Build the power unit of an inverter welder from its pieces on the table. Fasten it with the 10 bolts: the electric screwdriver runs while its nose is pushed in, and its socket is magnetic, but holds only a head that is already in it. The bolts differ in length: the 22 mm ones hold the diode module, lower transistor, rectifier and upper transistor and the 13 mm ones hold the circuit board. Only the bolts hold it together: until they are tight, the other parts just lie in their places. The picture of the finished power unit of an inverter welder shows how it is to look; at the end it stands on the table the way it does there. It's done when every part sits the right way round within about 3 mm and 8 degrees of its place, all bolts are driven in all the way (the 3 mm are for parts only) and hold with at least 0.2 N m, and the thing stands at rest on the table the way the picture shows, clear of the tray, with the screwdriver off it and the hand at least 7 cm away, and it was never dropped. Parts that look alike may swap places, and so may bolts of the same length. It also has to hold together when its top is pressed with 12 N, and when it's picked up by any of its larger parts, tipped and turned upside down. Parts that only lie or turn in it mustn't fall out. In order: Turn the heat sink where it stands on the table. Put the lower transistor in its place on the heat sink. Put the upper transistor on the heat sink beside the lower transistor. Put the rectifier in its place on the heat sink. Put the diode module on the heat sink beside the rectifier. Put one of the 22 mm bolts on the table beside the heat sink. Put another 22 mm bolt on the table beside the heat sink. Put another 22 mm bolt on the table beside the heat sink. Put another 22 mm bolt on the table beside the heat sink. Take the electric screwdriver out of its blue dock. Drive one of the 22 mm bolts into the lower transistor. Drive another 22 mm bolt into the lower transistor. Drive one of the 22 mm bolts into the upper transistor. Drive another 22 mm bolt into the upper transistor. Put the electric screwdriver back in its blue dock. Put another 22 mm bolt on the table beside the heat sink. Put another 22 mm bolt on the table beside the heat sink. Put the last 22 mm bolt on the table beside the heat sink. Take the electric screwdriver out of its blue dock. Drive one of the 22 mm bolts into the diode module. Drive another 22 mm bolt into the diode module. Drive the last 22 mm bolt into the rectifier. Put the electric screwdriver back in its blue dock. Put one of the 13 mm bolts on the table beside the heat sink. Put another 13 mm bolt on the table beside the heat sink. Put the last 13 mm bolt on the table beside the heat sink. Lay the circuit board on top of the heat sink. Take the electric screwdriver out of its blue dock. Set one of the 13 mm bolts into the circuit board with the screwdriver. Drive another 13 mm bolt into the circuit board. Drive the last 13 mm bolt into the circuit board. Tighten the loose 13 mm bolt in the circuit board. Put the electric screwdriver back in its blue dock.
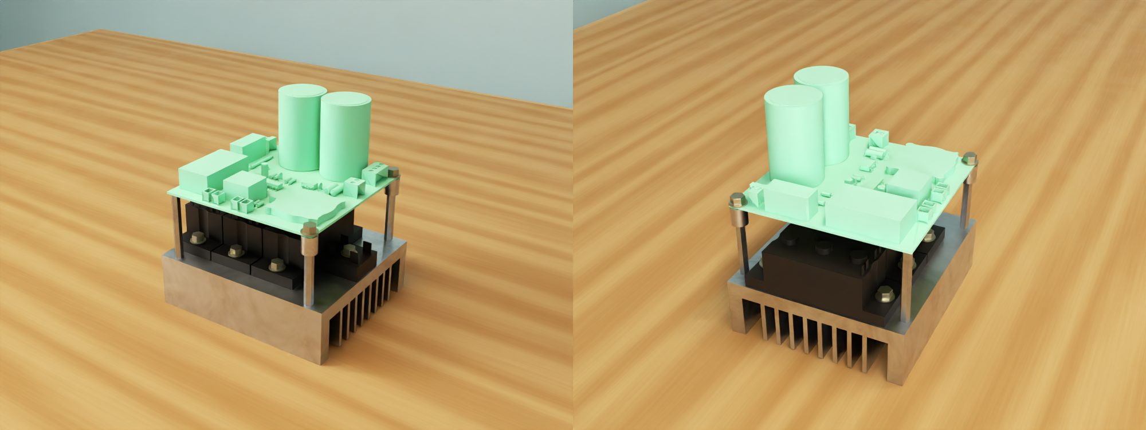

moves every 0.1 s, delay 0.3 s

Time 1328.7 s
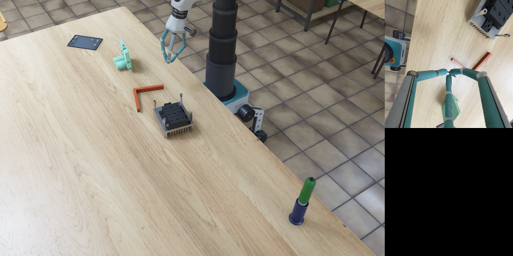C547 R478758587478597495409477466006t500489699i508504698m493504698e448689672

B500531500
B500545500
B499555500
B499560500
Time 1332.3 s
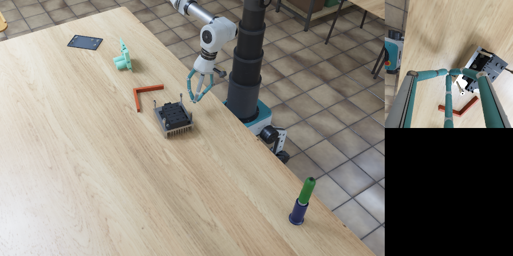C547 R506775544478597495409478466006t500489699i508504698m492504698e479694631

hold
hold
hold
hold
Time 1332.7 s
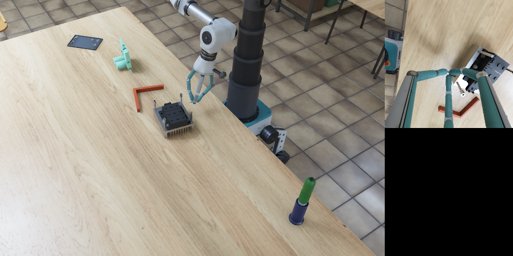C547 R505775544478597495409478466006t500489699i508504698m492504698e479695631

hold
Rm502499499
hold
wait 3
Rm501498500
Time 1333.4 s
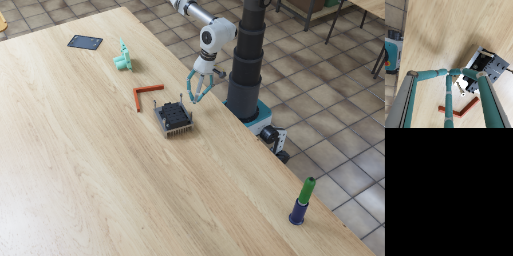C547 R505775544478597495409478466006t500489699i508504698m493504698e479695631

hold
hold
Rm502498499
hold
hold
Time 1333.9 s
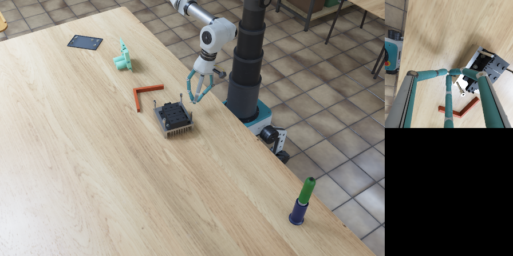C547 R505775544478597495409478466006t500489699i508504698m492504699e479695631

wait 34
Ri497498499
hold
hold
hold
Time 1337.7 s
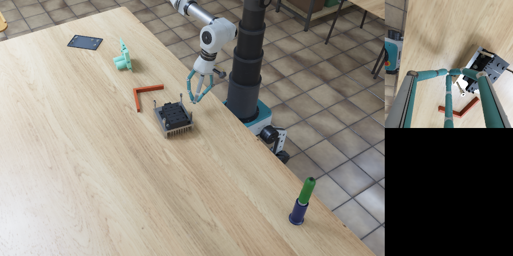C547 R505775544478597495409478466006t500489699i508504698m493504698e479695631

hold
Ri498497499
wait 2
Ri498498499
hold
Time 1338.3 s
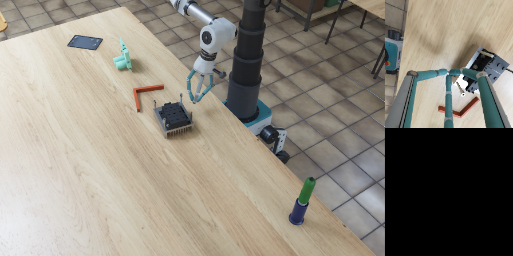C547 R505775544478597495409478466006t500489699i507504698m492504698e479695631

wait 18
R501500500
R499506500
R496513499
R493521498
R492525498
R493525498
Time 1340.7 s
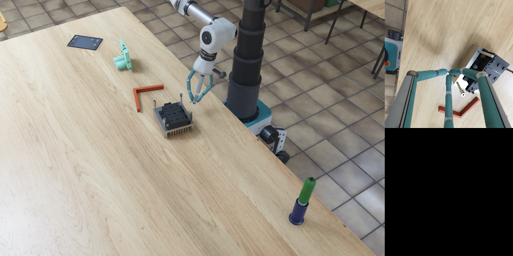C547 R505776544478597495409478466006t500489699i508504698m492504698e480695631

R495521498
R498514499
R500508500
hold
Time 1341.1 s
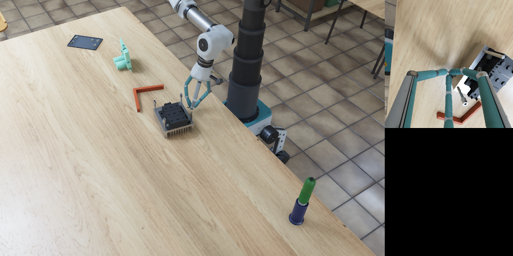C547 R503783544478597496409478466006t500489699i508504698m492504698e481697632

hold
hold
hold
hold
